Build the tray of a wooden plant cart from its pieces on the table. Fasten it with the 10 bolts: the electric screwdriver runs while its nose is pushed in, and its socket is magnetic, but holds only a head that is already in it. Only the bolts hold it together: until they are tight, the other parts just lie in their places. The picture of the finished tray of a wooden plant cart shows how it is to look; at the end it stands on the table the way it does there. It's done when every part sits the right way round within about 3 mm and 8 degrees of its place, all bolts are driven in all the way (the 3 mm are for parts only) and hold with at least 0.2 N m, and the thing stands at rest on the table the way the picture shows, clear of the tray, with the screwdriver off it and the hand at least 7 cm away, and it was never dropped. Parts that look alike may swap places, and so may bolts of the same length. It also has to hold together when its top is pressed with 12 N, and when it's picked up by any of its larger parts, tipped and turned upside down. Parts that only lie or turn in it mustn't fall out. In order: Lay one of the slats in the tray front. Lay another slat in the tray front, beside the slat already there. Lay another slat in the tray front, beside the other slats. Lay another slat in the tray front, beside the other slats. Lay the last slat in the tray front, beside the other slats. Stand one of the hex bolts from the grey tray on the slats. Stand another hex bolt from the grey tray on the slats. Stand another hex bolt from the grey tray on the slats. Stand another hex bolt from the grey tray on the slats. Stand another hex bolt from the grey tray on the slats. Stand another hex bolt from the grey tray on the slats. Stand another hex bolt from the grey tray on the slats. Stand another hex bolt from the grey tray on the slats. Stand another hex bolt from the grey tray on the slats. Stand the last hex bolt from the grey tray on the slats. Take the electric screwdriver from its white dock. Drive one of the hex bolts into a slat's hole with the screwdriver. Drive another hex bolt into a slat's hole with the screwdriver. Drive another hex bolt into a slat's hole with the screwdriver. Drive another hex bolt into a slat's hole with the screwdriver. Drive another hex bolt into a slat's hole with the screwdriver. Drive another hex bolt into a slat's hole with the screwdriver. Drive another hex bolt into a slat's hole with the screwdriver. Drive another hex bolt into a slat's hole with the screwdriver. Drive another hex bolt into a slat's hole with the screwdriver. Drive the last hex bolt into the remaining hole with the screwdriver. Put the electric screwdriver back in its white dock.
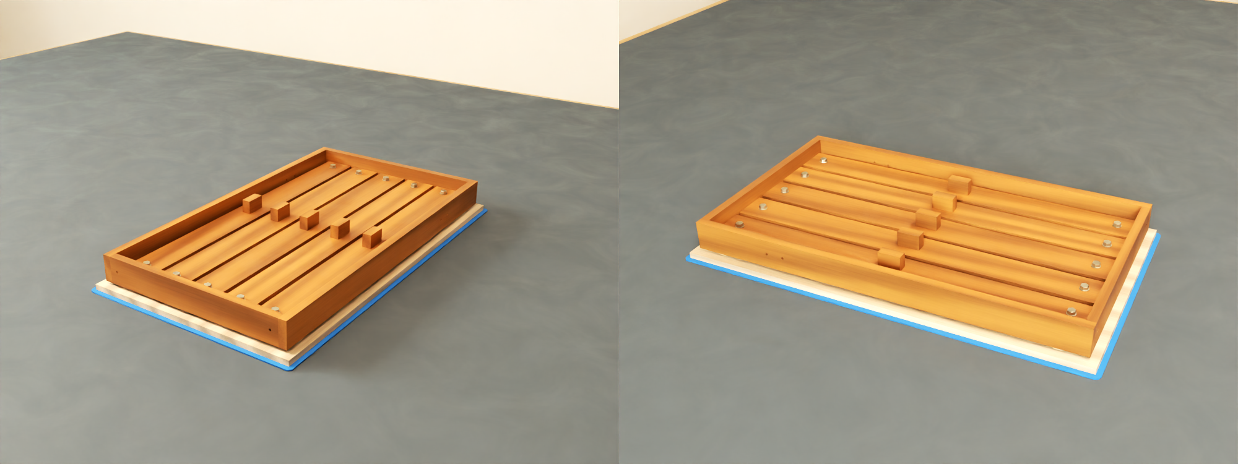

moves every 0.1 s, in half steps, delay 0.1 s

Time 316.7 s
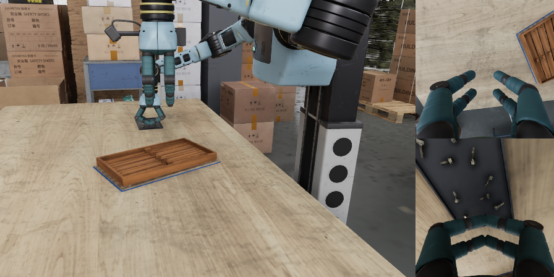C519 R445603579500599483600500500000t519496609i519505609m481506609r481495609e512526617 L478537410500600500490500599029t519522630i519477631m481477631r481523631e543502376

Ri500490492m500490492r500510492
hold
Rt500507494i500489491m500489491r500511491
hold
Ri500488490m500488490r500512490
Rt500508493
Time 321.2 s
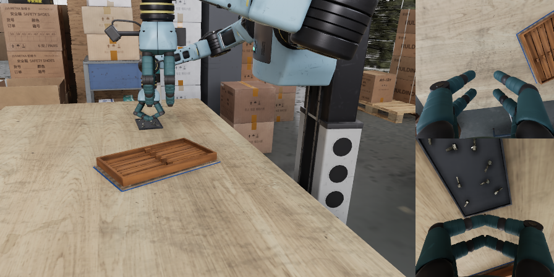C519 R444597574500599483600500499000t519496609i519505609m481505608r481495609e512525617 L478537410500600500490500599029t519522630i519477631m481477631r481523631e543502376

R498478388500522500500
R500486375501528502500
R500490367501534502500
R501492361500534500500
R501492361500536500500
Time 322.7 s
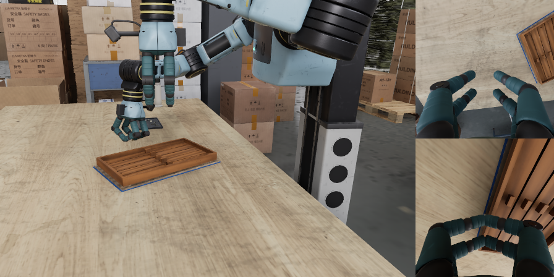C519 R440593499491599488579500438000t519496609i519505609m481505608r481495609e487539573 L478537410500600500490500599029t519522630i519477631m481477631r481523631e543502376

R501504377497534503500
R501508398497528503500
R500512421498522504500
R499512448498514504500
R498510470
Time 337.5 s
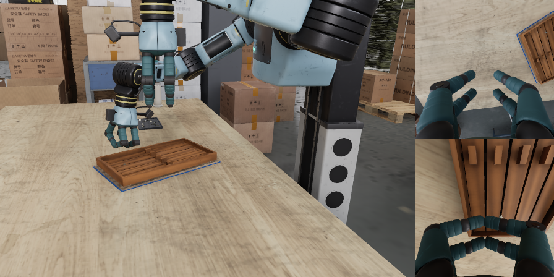C519 R437593486486598489563500422000t519493606i519505605m481506605r481494605e486538556 L478537410500600500490500599029t519522630i519477631m481477631r481523631e543502376

R493500644
R494504648499502498500
R494504648
R496504650
R494504648500502497500
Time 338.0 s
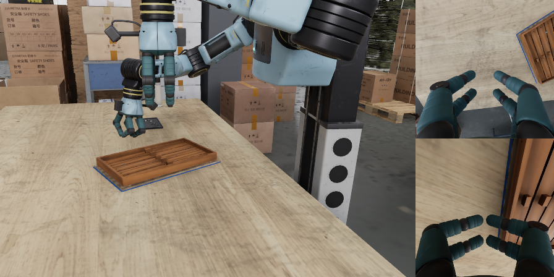C519 R437593514486598488562499422003t519490609i519510609m481510609r481490609e490540580 L478537410500600500490500599029t519522630i519477631m481477631r481523631e543502376

R493504647
R492506643500502497500
R492506643499500498500
R493508644499500498500
R495504646499502498500
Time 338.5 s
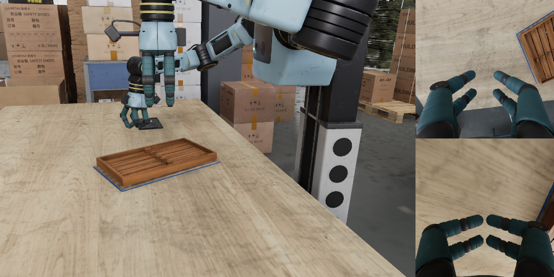C519 R435594542487598487561498421004t519490609i519510609m481510609r481490609e498536600 L478537410500600500490500599029t519522630i519477631m481477631r481523631e543502376

R496504647499502498500
R494502648499502498500
R493504647
R493506647499502498500
R496506647
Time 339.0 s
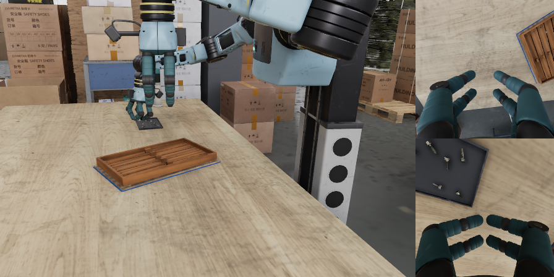C519 R435595570488598486561496421004t519490609i519510609m481510609r481490609e508530613 L478537410500600500490500599029t519522630i519477631m481477631r481523631e543502376

R495504640
R496504632
R495506613500502500500
R496512596
R498514571
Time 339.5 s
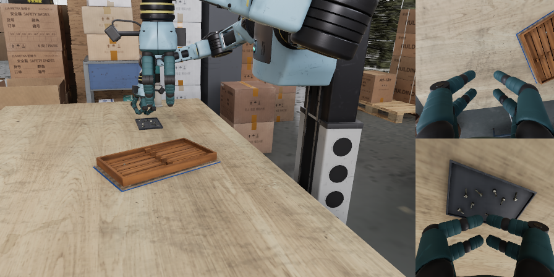C519 R434597596488598485560495420004t519490609i519510609m481510609r481490609e514525618 L478537410500600500490500599029t519522630i519477631m481477631r481523631e543502376

R499514544
R501510523500500500500
hold
hold
hold
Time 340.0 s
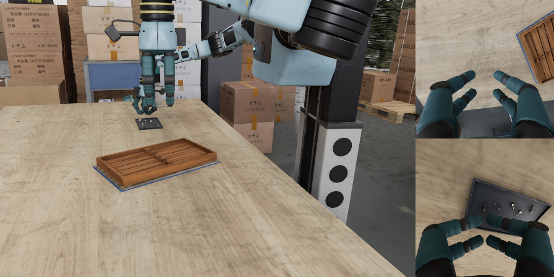C519 R433599604489598485560495420004t519490609i519510609m481510609r481490609e514525618 L478537410500600500490500599029t519522630i519477631m481477631r481523631e543502376

R502498499
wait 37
R503500500501502502500
R504504502503506503500
R505508503505508503500
R507512505505510503500
R507514505507512505500
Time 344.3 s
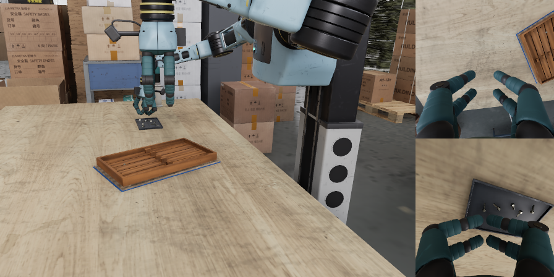C519 R434600604488598487558496419004t519490609i519510609m481510609r481490609e515525619 L478537410500600500490500599029t519522630i519477631m481477631r481523631e543502376

R507514505505510503500
R505514503
R504512502
R504512502
R503510500
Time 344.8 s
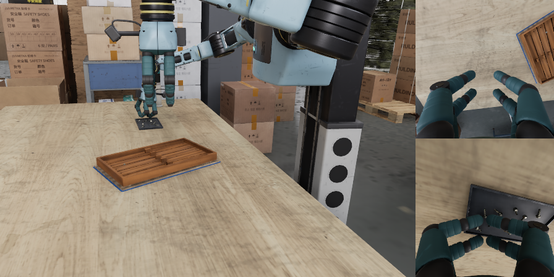C519 R434603605485598491553500416004t519490609i519510609m481510609r481490609e516525619 L478537410500600500490500599029t519522630i519477631m481477631r481523631e543502376

R503510500
R503508500
R503508500
R502506499
R502506499
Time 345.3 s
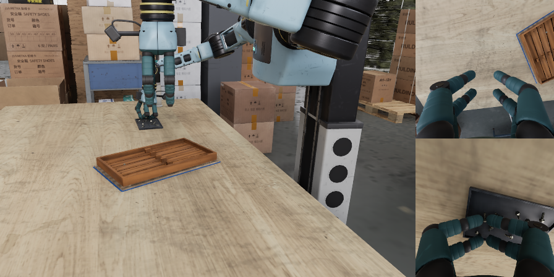C519 R435605605485598491553500415004t519490609i519510609m481510609r481490609e516526619 L478537410500600500490500599029t519522630i519477631m481477631r481523631e543502376

R502506499
R502506499
R501506502
R501498502
hold
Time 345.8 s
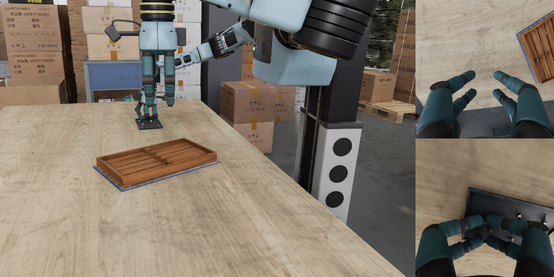C519 R434606605485598491553500415003t519491609i519510609m481510609r481490609e515527618 L478537410500600500490500599029t519522630i519477631m481477631r481523631e543502376

Rt500499501
hold
hold
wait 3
R502500499t500505500i500495500m500495500r500505500
hold
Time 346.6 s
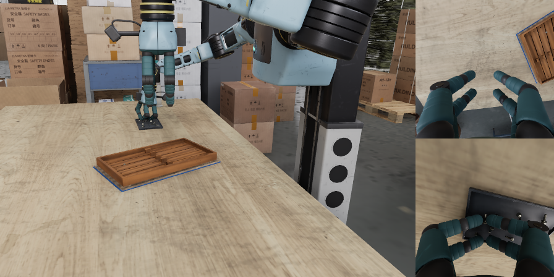C519 R434606605485598491553500415004t519490609i519510609m481510609r481490609e515527618 L478537410500600500490500599029t519522630i519477631m481477631r481523631e543502376

R502500496t500505500i500495500m500495500r500505500
Rt500503498i500495497m500495497r500505497
Rt500507495i500490492m500490492r500511492
Ri500491493r500510492
Rm500490492r500510492
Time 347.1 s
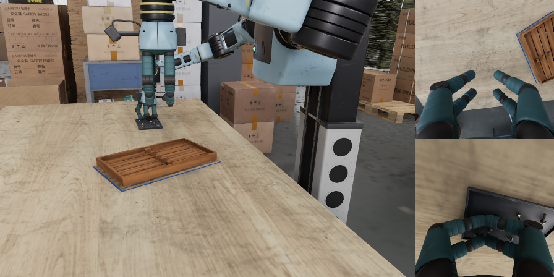C519 R434606604485598491553500415000t519495609i519505609m481506609r481494609e515527618 L478537410500600500490500599029t519522630i519477631m481477631r481523631e543502376

R501498502t500506495i500491493
R501494502i500490492m500489491r500510491
R501490502t500507495r500511491
R501486502t500507494i500489491m500488490
R500480500r500512490
R497476497t500508493i500488490m500487489
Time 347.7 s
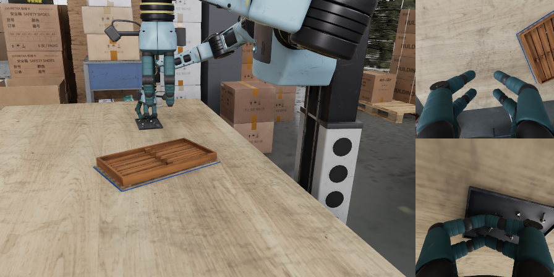C519 R434605605485598491553500415000t519495609i519505608m481505609r481495609e516526619 L478537410500600500490500599029t519522630i519477631m481477631r481523631e543502376

R496472495r500513489
R496474495i500487489m500487488r500513488
R497480497m500486488r500514488
Rt500509493
Rt500508493
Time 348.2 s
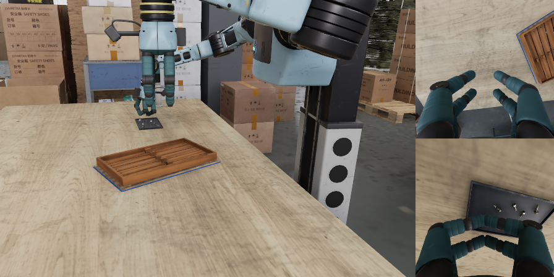C519 R433600604485598491553500415000t519495608i519504608m481505609r481495609e515525619 L478537410500600500490500599029t519522630i519477631m481477631r481523631e543502376

hold
Rt500507494i500489491m500488490r500512490
Rt500505496i500492494m500491493r500509493
Rt500503497i500495496m500493495r500507495
Rt500501499i500498498m500496497r500504497
Rm500496497r500504497
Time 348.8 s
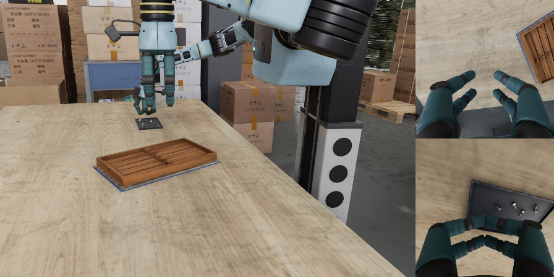C519 R433600604485598491553500415000t519495608i519504608m481505609r481495609e515525619 L478537410500600500490500599029t519522630i519477631m481477631r481523631e543502376

Rt500502499
Ri500497498
Rm500495496r500505496
Rt500503498i500496497m500494496r500506496
hold
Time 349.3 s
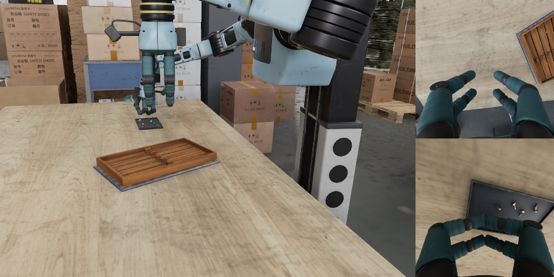C519 R433600604485598491553500415000t519496608i519504608m481506609r481494609e515525619 L478537410500600500490500599029t519522630i519477631m481477631r481523631e543502376

hold
Rt500502499i500497498m500495497r500505497
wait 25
R504496499
R505492493
R510488484
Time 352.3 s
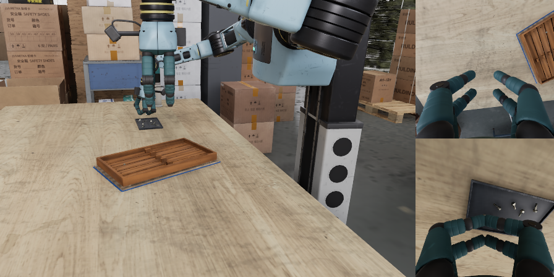C519 R433600604485598491553500415000t519496608i519504608m481506609r481494609e515525619 L478537410500600500490500599029t519522630i519477631m481477631r481523631e543502376

R514480467
R519476446
R526472424
R533474404500498500500
R541478389
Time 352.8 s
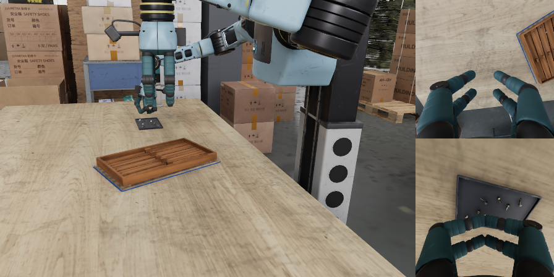C519 R436596597485598491553500415000t519496608i519504608m481506609r481494609e517523620 L478537410500600500490500599029t519522630i519477631m481477631r481523631e543502376

R545482381499496498500
R546488377499496498500
R547492374499494498500
R547494374
R548494373498494501500
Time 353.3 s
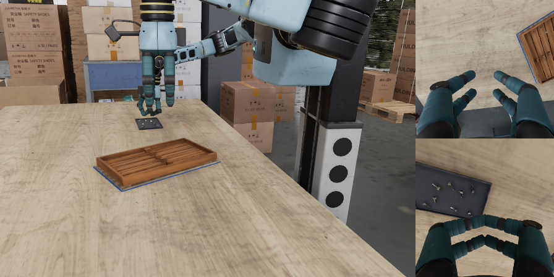C519 R443593574485599491555501417000t519496608i519504608m481506609r481494609e516525619 L478537410500600500490500599029t519522630i519477631m481477631r481523631e543502376

R548496373
R547498374497496500500
R545500378499496498500
R545500381499496498500
R545502381500496500500
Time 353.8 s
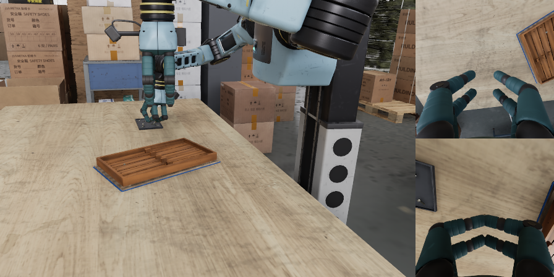C519 R452593549486598490557500418000t519496608i519504608m481506609r481494609e510533613 L478537410500600500490500599029t519522630i519477631m481477631r481523631e543502376

R545502378498496501500
R545500375498494501500e458540425
R545498375
R545496375499494498500
R546498377
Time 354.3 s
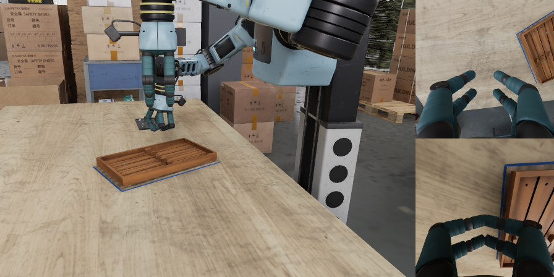C519 R459593525486598490560500420000t519496608i519504608m481506609r481494609e502541599 L478537410500600500490500599029t519522630i519477631m481477631r481523631e543502376

R545500384499496498500
R539504396498496501500
R531508414
R524510436i500496497
R515512460t500503498i500495497m500494496r500506496
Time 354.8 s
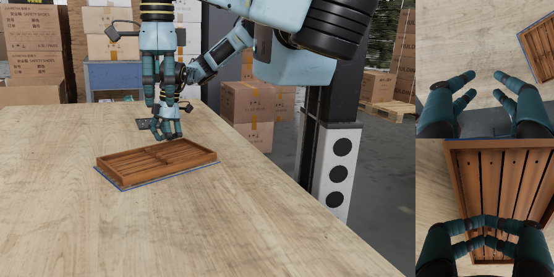C519 R467594503487599489562500422000t519496609i519505609m481506609r481494609e497547582 L478537410500600500490500599029t519522630i519477631m481477631r481523631e543502376

R508510479i500494496m500493495r500507495
Rt500504497
Ri500493495m500492494r500508494
hold
Rt500505496i500492494m500491493r500509493
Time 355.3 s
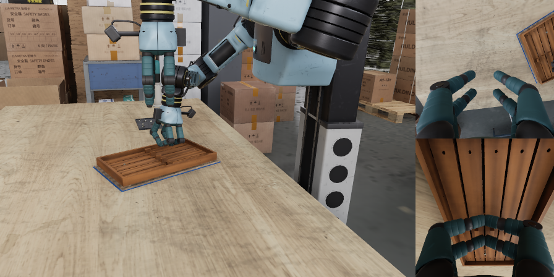C519 R468596498486598489562500422000t519496609i519504609m481505609r481494609e496549578 L478537410500600500490500599029t519522630i519477631m481477631r481523631e543502376

hold
Ri500491493m500490492r500510492
Rt500506495r500511492
Ri500490492m500489491r500511491
hold
Rt500507494i500489491m500488490r500512490
hold
Rt500508493i500488489m500487489r500513489
hold
Ri500487489m500486488r500514488
Rt500509492i500486488r500514487
Rm500485487r500515487
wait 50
Ri500486487
hold
hold
hold
hold
hold
hold
hold
hold
hold
hold
hold
hold
hold
hold
hold
hold
hold
hold
hold
hold
hold
hold
hold
hold
hold
hold
hold
hold
hold
hold
hold
hold
hold
hold
R503500503
R503508503
R504518505
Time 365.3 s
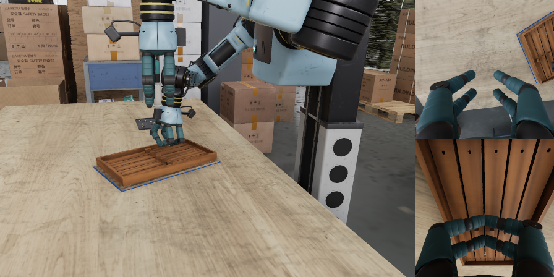C519 R468596498486598489562500422000t519496609i519504609m481505609r481495609e496549578 L478537410500600500490500599029t519522630i519477631m481477631r481523631e543502376

R504524505503498500500
R504524505
R503518503
R501514502500500500500
R501510502
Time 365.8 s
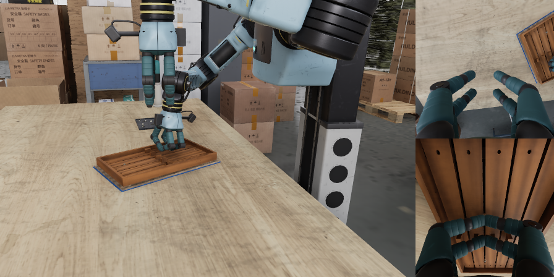C519 R469600498486599490563501422000t519496609i519504609m481505609r481495609e497550578 L478537410500600500490500599029t519522630i519477631m481477631r481523631e543502376

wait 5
R501500502
hold
hold
hold
Rt500507494i500488490m500488490r500512490
Rt500503498i500495497m500495497r500505497
Rt500499500i500501500m500501500r500499500
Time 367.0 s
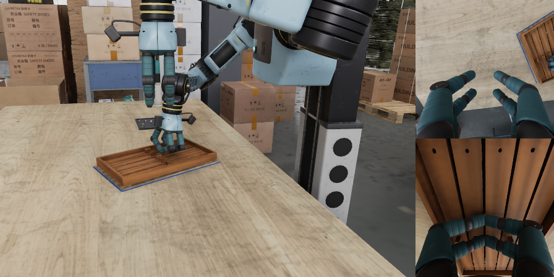C519 R469601498486599490563500422000t519496609i519504609m481505609r481495609e497550577 L478537410500600500490500599029t519522630i519477631m481477631r481523631e543502376

Rt500493500i500507500m500507500r500493500
Rt500492500i500508500
Ri500507500
hold
hold
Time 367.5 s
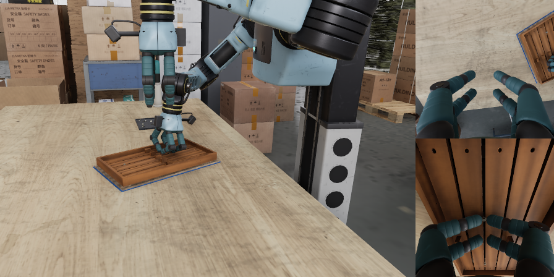C519 R469601498486599490563500422007t519488609i519511609m481511609r481489609e497550577 L478537410500600500490500599029t519522630i519477631m481477631r481523631e543502376

Rm500501500
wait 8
R501498502
R501494502
R501488502
R500478500
R497470500
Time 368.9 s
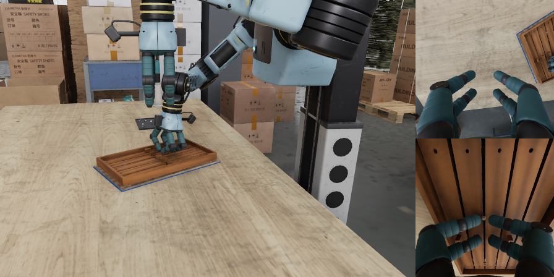C519 R469600498486599490563500422009t519488609i519513609m481513609r481488609e497550577 L478537410500600500490500599029t519522630i519477631m481477631r481523631e543502376

R496464498
R495466497
R496474498
R499486498
hold
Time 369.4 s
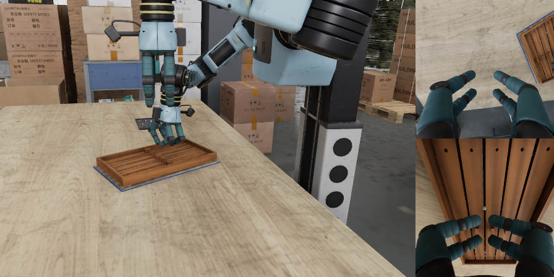C519 R468594497486599490563500422009t519488609i519513609m481513609r481488609e496549577 L478537410500600500490500599029t519522630i519477631m481477631r481523631e543502376

hold
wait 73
R499498508
R495498518t500502500i500498500m500497500r500502500
R489494542t500502499i500497499m500497498r500503498
R481492567t500505497i500492495m500492495r500508495
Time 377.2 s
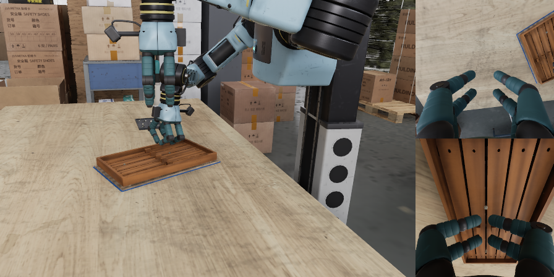C519 R467594498486599490563500422008t519488609i519512609m481511609r481489609e495548577 L478537410500600500490500599029t519522630i519477631m481477631r481523631e543502376

R475492593t500508495i500488492m500488491r500512491
R471496610t500500501i500500501m500501501r500499501
R468498618500502500500i500504504
R465500624m500504503r500496503
R463504628
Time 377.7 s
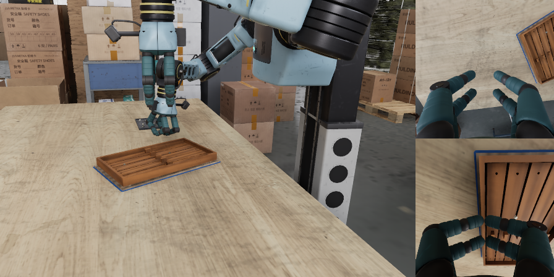C519 R462593517486598489563500422002t519491608i519508608m481509608r481491608e499545591 L478537410500600500490500599029t519522630i519477631m481477631r481523631e543502376

R461506635500502500500
R461508638
R464510638
R465510637501502502500
R467510638
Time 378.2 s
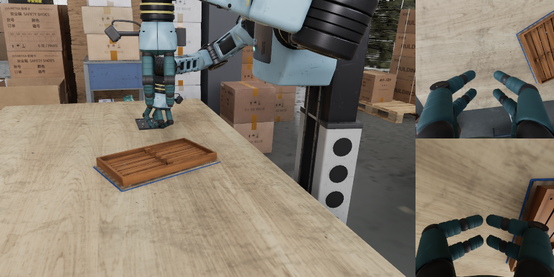C519 R455595543486598489562500421004t519490609i519510609m481510609r481490609e508536609 L478537410500600500490500599029t519522630i519477631m481477631r481523631e543502376

R467508638501502502500
R467506638
R467508632500502500500
R466510625
R471514610500502500500
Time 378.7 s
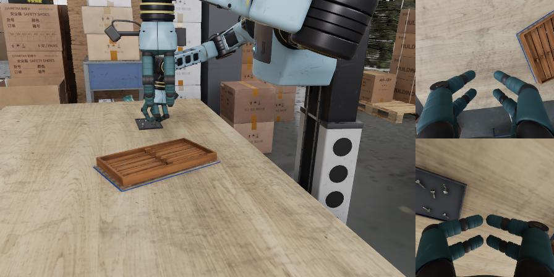C519 R449596569486598489561500421004t519490609i519510609m481510609r481490609e517527619 L478537410500600500490500599029t519522630i519477631m481477631r481523631e543502376

R477516592
R486514566501502502500
R493514538
R499510520
hold
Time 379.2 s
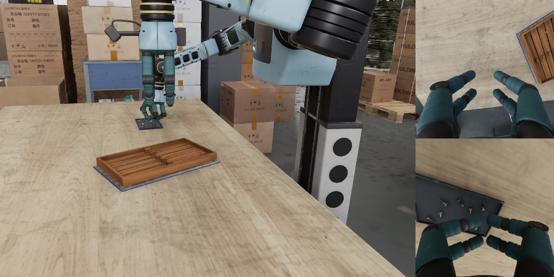C519 R445599584486598489560500420004t519490609i519510609m481510609r481490609e520523622 L478537410500600500490500599029t519522630i519477631m481477631r481523631e543502376

hold
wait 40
R503500500
R507504502
R508508503
R507510505
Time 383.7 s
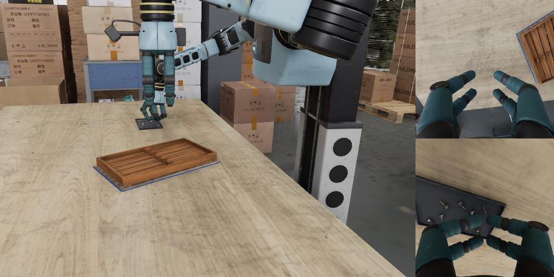C519 R445600585486598490560500420004t519490609i519510609m481510609r481490609e520523622 L478537410500600500490500599029t519522630i519477631m481477631r481523631e543502376

R504512502
R503512500
R502512499
R503510500
R503510500
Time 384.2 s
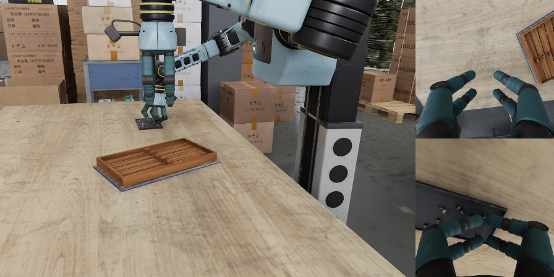C519 R446603585486598490560500420004t519490609i519510609m481510609r481490609e520524622 L478537410500600500490500599029t519522630i519477631m481477631r481523631e543502376

R504508502
R501506502
R501506502e494496500
R503506500
R503506500
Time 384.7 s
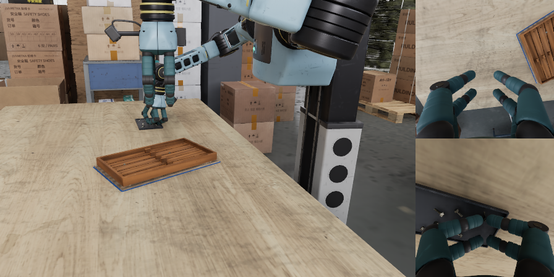C519 R446605585486598490560500420004t519490609i519510609m481510609r481490609e520524621 L478537410500600500490500599029t519522630i519477631m481477631r481523631e543502376

R501504502
R501504502
R501504502
R502504499
hold
R501498502
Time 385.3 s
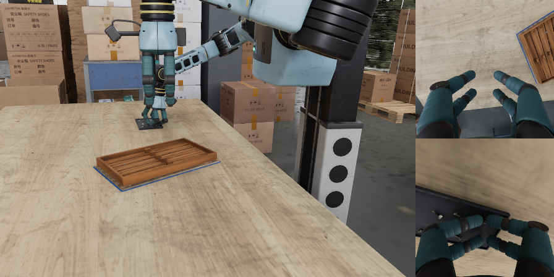C519 R446606585486598490560500420003t519490609i519510608m481510609r481490609e520524621 L478537410500600500490500599029t519522630i519477631m481477631r481523631e543502376

R501498502
Rt500499501
Rt500500501i500501501
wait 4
R502500499t500505500i500495500m500495500r500505500
hold
Ri500495500m500495500r500505500
Rt500503498i500495497m500495497r500505497
